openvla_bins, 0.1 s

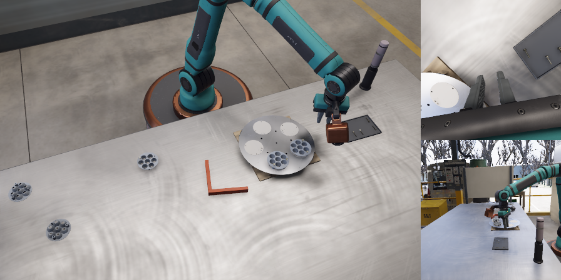R 414 -74 1317, 2 51 86, 99 11 -8, 23. Base. Camera 1046, 0 -63 -78

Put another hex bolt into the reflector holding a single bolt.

145 125 131 137 123 121 54 128 128 128
